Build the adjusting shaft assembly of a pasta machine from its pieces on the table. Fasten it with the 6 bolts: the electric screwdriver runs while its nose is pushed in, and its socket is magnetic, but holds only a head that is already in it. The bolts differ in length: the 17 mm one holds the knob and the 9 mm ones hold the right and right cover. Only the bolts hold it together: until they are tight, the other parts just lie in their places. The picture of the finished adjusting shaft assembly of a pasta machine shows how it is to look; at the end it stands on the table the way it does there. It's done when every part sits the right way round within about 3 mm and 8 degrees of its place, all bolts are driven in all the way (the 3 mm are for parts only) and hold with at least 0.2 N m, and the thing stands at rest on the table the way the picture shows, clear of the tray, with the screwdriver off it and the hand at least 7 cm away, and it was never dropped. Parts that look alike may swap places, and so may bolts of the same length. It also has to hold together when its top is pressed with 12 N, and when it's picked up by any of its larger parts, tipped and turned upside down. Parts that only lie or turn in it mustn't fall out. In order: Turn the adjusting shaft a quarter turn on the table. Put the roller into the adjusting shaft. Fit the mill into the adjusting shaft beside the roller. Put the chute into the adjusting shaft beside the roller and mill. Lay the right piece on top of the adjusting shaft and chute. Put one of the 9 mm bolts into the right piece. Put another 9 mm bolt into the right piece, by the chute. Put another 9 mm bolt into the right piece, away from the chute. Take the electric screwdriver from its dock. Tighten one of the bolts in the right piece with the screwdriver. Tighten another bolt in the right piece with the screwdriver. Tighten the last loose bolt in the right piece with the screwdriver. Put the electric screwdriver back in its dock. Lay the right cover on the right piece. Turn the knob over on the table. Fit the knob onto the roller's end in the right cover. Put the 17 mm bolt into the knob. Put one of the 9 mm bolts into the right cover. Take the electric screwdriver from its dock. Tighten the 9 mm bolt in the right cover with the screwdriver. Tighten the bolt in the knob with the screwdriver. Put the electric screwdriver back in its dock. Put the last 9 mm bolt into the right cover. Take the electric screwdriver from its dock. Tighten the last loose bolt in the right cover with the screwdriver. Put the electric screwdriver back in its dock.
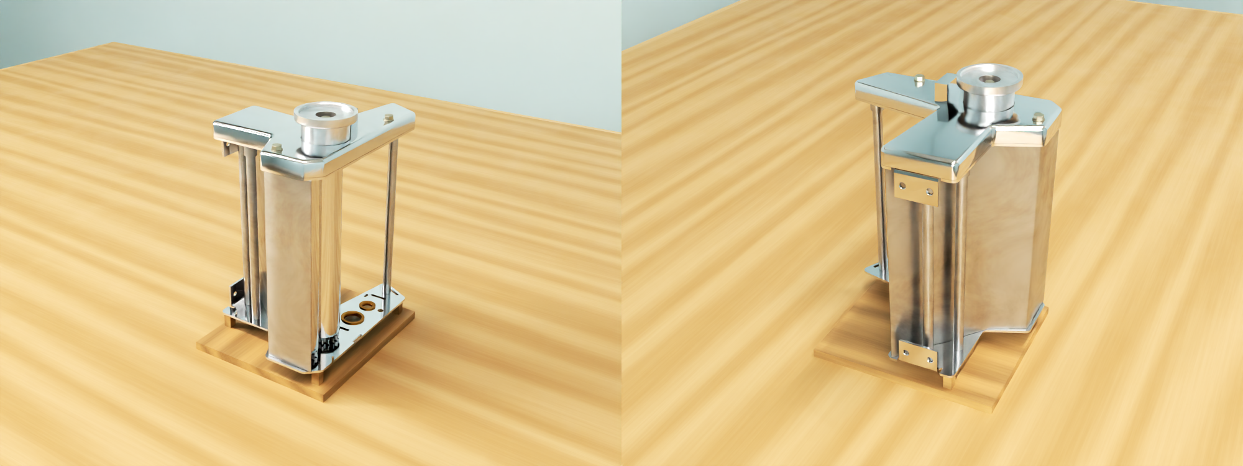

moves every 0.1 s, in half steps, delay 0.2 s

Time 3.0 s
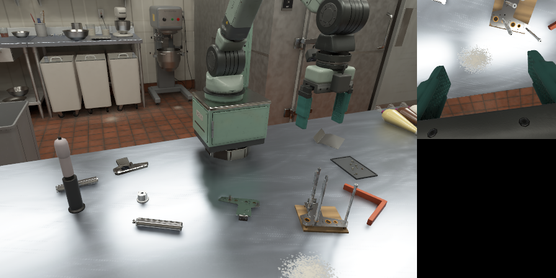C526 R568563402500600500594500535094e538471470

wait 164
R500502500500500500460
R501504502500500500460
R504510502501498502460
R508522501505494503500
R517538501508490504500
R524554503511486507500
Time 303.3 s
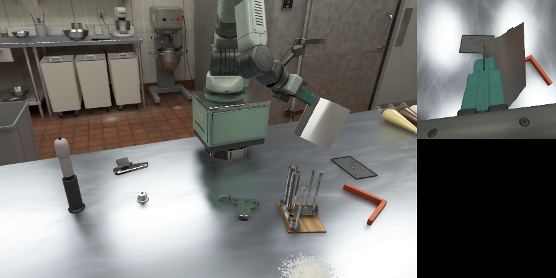C526 R577564448582550527538486409000e523465477

R412502477513514476500
R409510480512516477500
R406514482512516477500
R408518484513516476500
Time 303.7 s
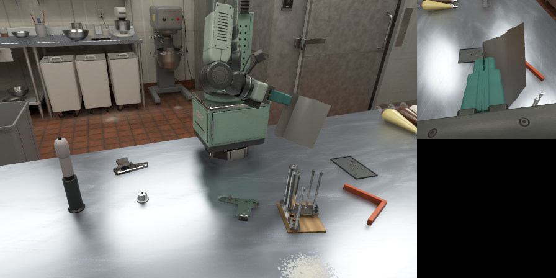C526 R558563443593531521526490404000e512470468

R410520487512516477500
R413522490510514478500
R420522492509514479500
R434520493509512482500
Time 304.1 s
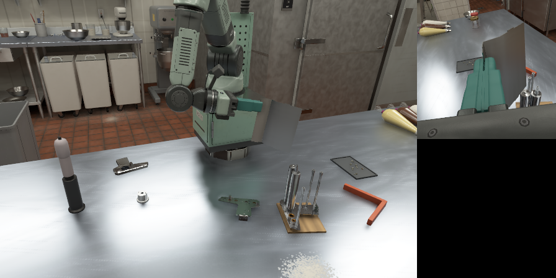C526 R538566439598513511512495401000e497481457

R454516495507510486500
R475512498
R489506499502502496500
R496502498
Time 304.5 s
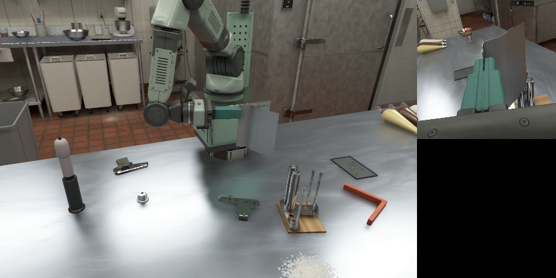C526 R526570438600501504504500400000e485491453

hold
hold
hold
hold
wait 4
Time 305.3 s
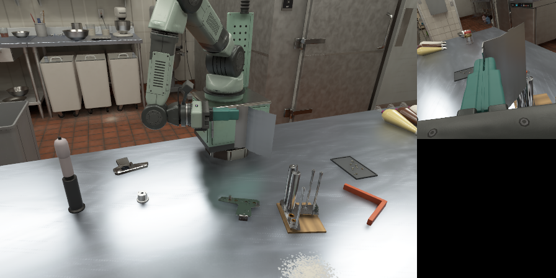C526 R525571438600500503503500400000e483493452

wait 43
R507500496
R516500491498500501500
R534500484500500503500
R549500477500500503500
R563500473
R576498472
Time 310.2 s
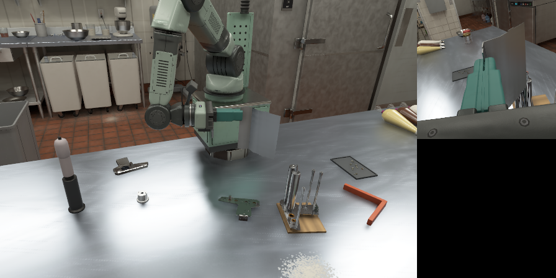C526 R529571436600501503503500400000e486492451

R581498475
R584498479
R578502484500502497500
R568510490
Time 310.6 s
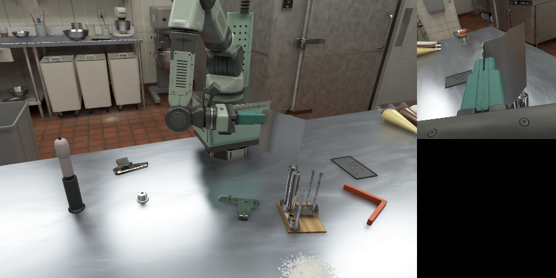C526 R544571430600502504504500400000e494491448

R550520494500500497500
R531528497500500497500
R517540499500500497500
R508548501
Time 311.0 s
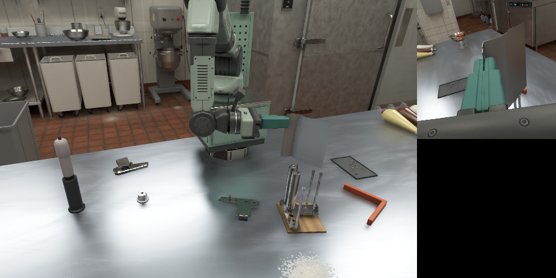C526 R559573428600501503503500400000e501493445

R501550502e501546470
R498552501
R500554500
R500552500
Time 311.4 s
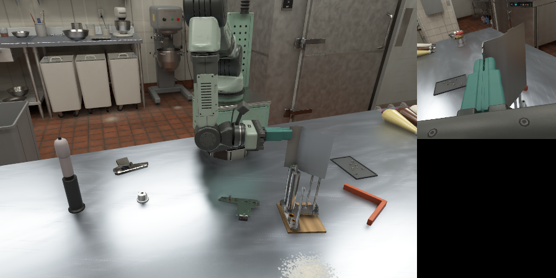C526 R561583428600500503503500400000e501503439

R502552499
R502554499
R500550500
R501546502
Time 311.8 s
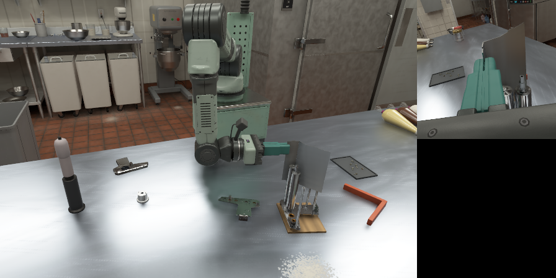C526 R561595428600499503503500400000e500514433

R500538500
R500528500
R500518500
R500510500
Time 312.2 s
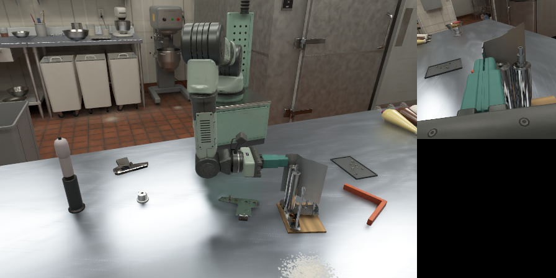C526 R562604428600499503503500400000e499523430

R499504498
hold
R500500500
hold
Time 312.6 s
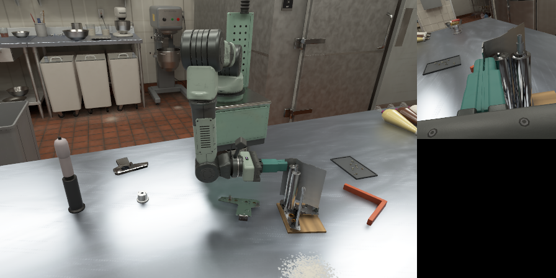C526 R561607428600500503503500400000e499526429

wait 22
R500502500500500497500
R500504500499500496500
R499506498499500496500
R499508498499500496500
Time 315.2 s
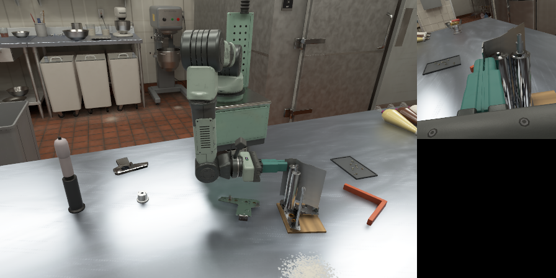C526 R561608428600499503503500400000e499527429

R500510497499500493500
R502508496
R502506496
R502504496499500498500
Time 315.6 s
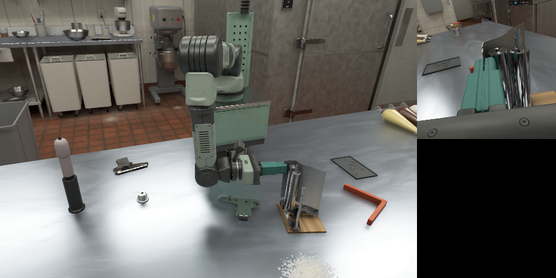C526 R561609427600496503503499400000e498531429

hold
hold
R500500500
hold
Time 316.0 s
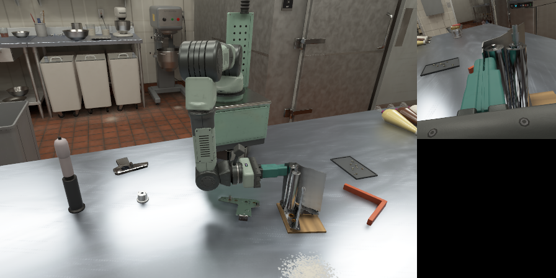C526 R562611427600494503503499400000e498533428

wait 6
R500500500
R500502500
R500504500
R500504500
R500504500
R500500500
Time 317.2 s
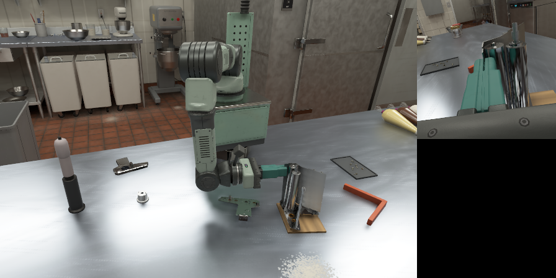C526 R562611427600494503503499400000e498533428

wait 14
R498500501
R500500503
hold
R500500503
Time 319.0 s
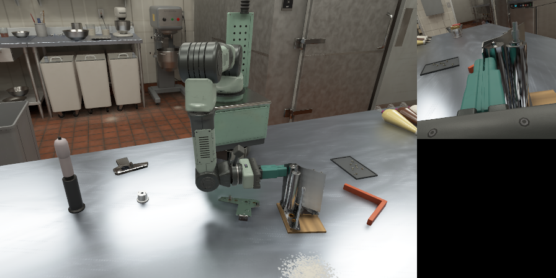C526 R561611427600494503503499400000e498533428

hold
R500500503
hold
R500502503
hold
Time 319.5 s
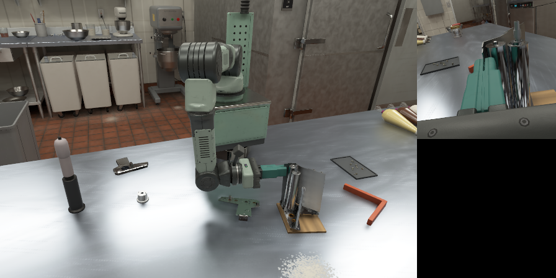C526 R561611427600494503503498400000e498533428

R500502500
R499502498
R497500500
hold
R497500500
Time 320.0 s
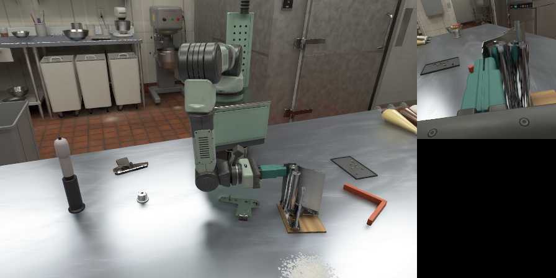C526 R561611427600494503503498400000e497534428

R497500500
hold
R497500500
hold
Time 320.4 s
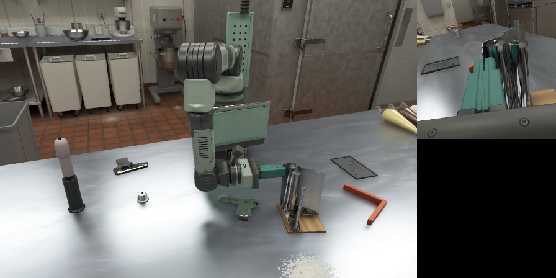C526 R561612427600494503503499400000e497534428

R499502498501500502500
R500502500
R503502500501500504500
hold
R504502499501500504500
R504502499501500504500
hold
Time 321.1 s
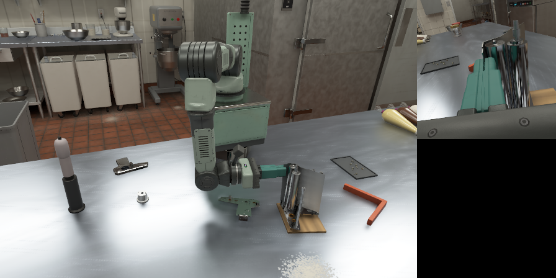C526 R561612427600495503503499400000e497533428

R503500500500498503500
R503500500500500503500
R502502499501502502500
hold
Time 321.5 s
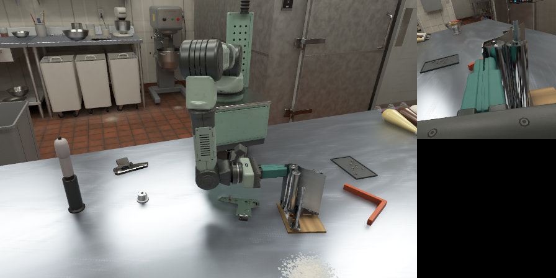C526 R562612427600498504504499400000e498532428

R502500499501500502500
hold
hold
hold
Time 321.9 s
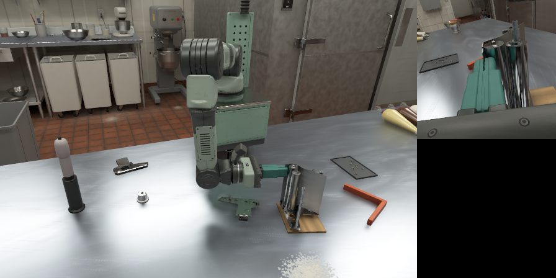C526 R562612427600499503503500400000e499531428

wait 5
Re404512526
hold
hold
hold
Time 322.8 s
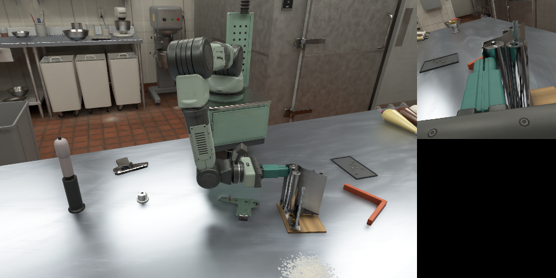C526 R562612427600499503503500400000e491532430

R501500502500500500500
hold
R500500500
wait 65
R498500501500500500514
R500500500501500502507
hold
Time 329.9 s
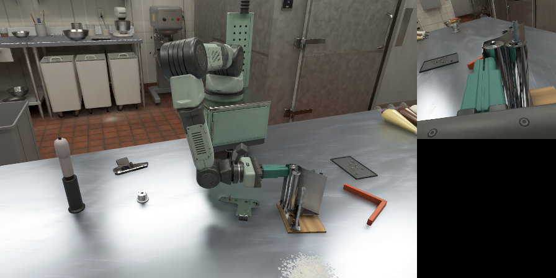C526 R562612427600499503503500400000e487532431

R497500500
R494500500
R490498498
R485496497
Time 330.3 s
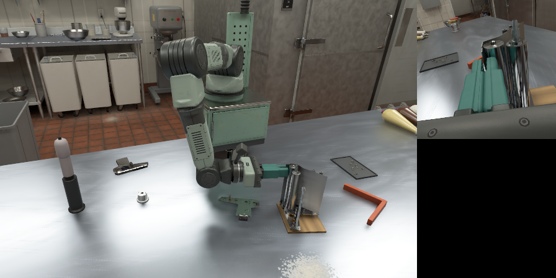C526 R562612427600500503503501400004e487532432

R476488499
R467482499
R467478499
R469474500
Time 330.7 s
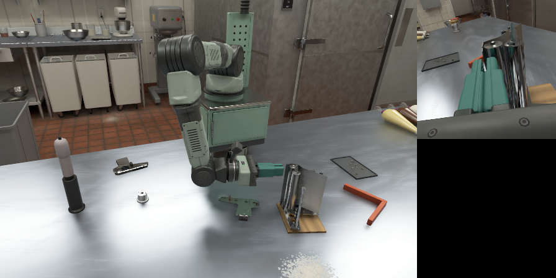C526 R558610427600500503503501400004e485530432

R476478499
R482486500
R490492501
hold
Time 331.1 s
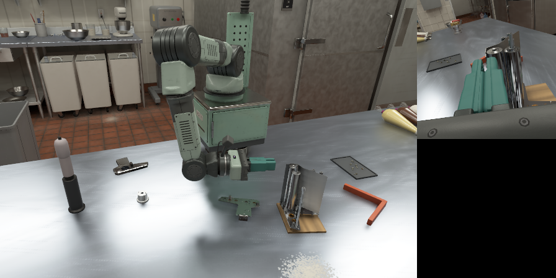C526 R552605426600500503503501400004e482525435

R500498500
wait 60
R500500500500500500520
hold
R500498500500498503500
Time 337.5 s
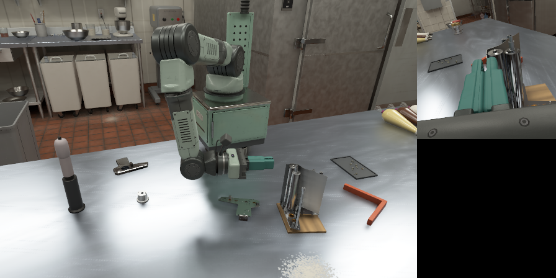C526 R551604426600500503503501400004e482524436

R502492496499498508500
R503486495500498513500
R505478493501496520500
R505470490502492527500
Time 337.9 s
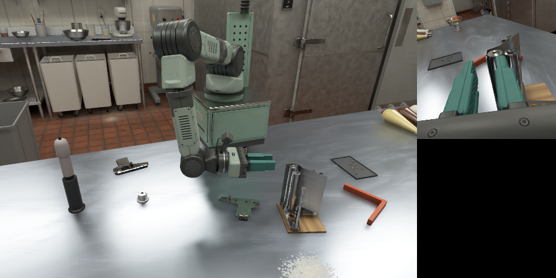C526 R551603426600504504504501400024e483522436

R505464488503492531500
R508462488503492534500
R511466488501494536500
R512472490501494536500
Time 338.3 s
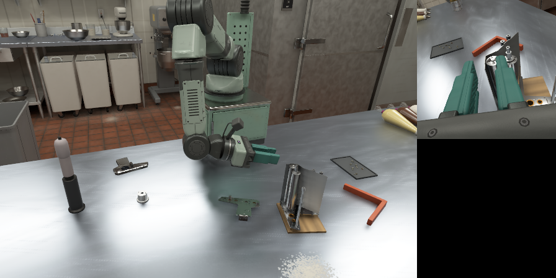C526 R552597424597524509509504400024e491506439

R513478491501494536500
R515486493501494536500
R513494497501496536500
R513498497501496536500
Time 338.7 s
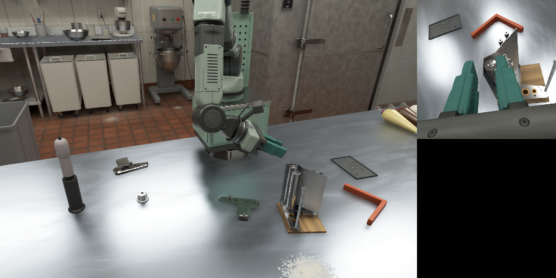C526 R555591422586548514512508401024e504490447

R512500498501498536500
R513500497500498537500
R513502500497498537500
R513504500497498537500
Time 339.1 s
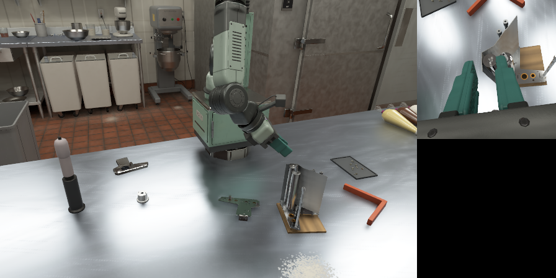C526 R557591421570569517512512401024e515481453

R513504502497500537500
R513504502494500536500
R514506504493500535500
R512510505493500535500
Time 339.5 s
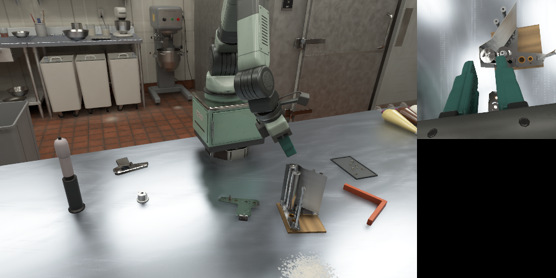C526 R560592421549586515509512401024e527476460

R511512507491500536500
R512512508490500537500
R511512507489502533500
R511512509489502530500
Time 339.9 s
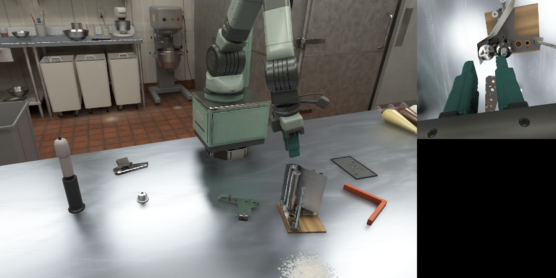C526 R563594423524597510506508401024e539473467

R508510509491500526500
R506508508493500519500
R504504505496500511500
R503502503498500507500
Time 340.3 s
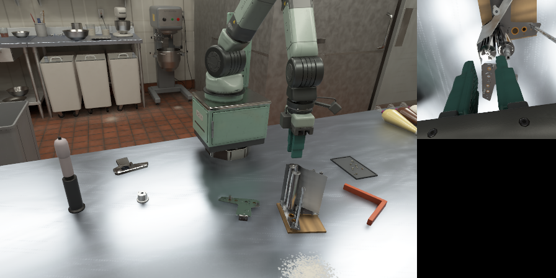C526 R564596424503600502505502400024e551474473

hold
hold
hold
hold
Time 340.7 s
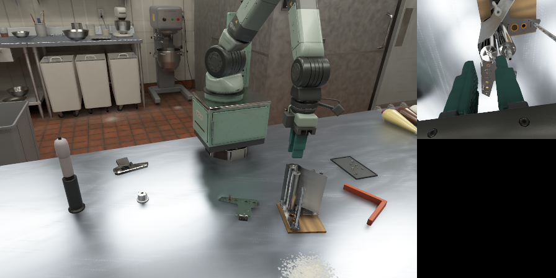C526 R565596425499600501505501400024e555474475

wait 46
R500504500
R500508500
R500512500
R502516499499502498500
R502522499
R500526500
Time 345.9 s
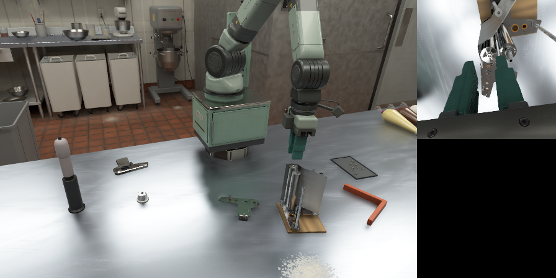C526 R565598425499600501505501400024e555475474

R500524500
R500518500
R500512500
R500508500
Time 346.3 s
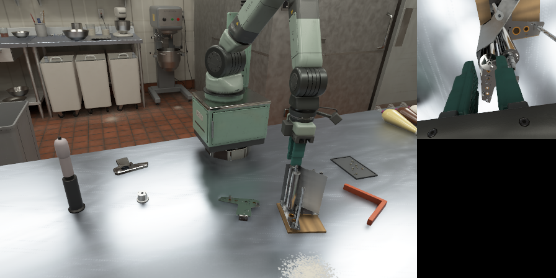C526 R565603425500600500504500400024e557478471

hold
hold
hold
hold
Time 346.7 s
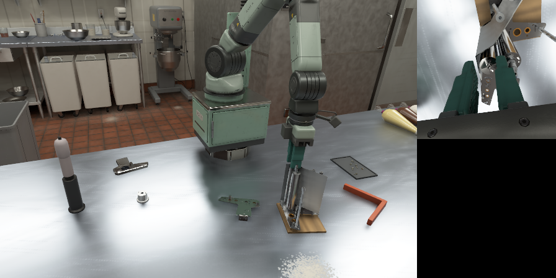C526 R565605425500600500504500400024e557479470

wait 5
R500502500
R500504500
R499504498
R499504498
hold
hold
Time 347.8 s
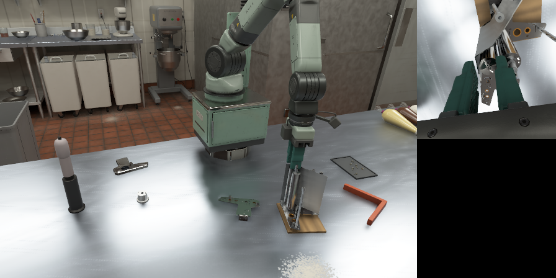C526 R565605424500600500504500400024e557479470

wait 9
R500500500500500500494
hold
hold
hold
R500500500500500500506
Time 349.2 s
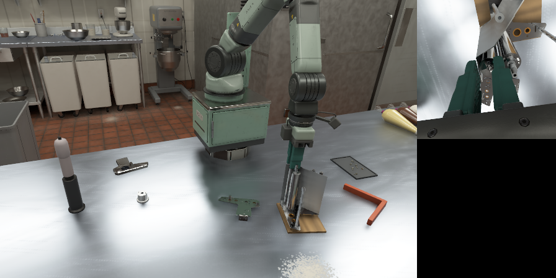C526 R565606424500600500504500400018e557479470

hold
hold
hold
hold
R500496500
